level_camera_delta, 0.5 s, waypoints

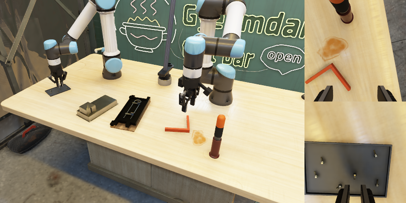R -635 755 1402, 0 100 0, 71 0 71, 16. L 161 569 859, 0 100 1, -64 0 -77, 62. Camera 811, 0 54 84, 100 0 0

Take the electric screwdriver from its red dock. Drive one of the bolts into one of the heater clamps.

R500500500500500500500 L632472434500501499500
